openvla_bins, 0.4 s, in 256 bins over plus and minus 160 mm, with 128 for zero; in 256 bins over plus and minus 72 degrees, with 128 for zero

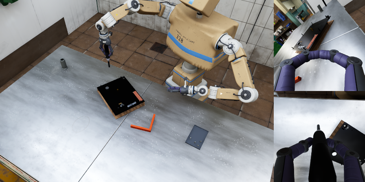R -211 -265 1646, 4 68 73, 86 35 -38, 22, tips 0 -19 145, 0 20 146. L 202 -13 1563, -94 -4 34, 34 -21 92, 0, tips 0 6 130, 0 -4 130. Base. Camera 1270, 0 -66 -75

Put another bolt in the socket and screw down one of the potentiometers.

128 128 128 128 128 128 15 128 128 128 128 128 128 145 155 106 72 143 140 0 128 132 130 128 122 131 128 128 128
